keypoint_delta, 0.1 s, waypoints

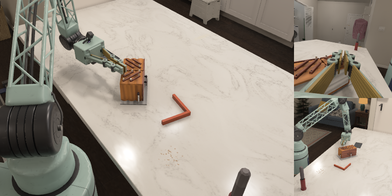R -112 680 990, 75 4 -66, -67 1 -75, 6. Base. Camera 822, 0 65 76, 100 0 0

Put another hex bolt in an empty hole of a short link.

R500503500497500497503500503 B500500500
